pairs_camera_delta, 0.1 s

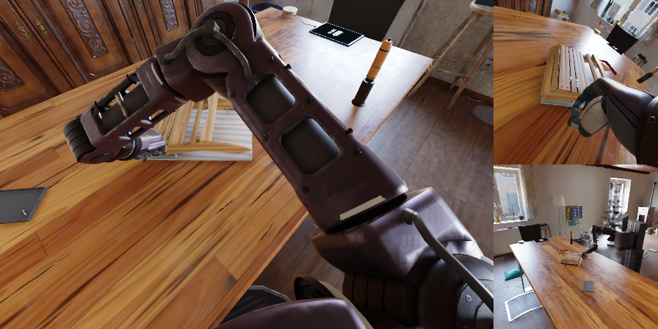R -246 -24 551, -18 51 84, 47 -70 53, 0, tips 15 34 90, 16 45 91, 6 37 56, -8 35 51, -18 34 46. Base. Head -24 53. Camera 508, 0 -60 -80

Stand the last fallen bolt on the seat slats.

position x=+0 y=-2 z=-4 thumb thumb_x=+0 thumb_y=+2 thumb_z=-1 index index_x=+0 index_y=-1 index_z=-1 middle middle_x=+0 middle_y=+0 middle_z=+0 ring ring_x=+0 ring_y=+0 ring_z=+0 little little_x=+0 little_y=+0 little_z=+0 | base forward=+0 left=+0 turn_left=+0.0
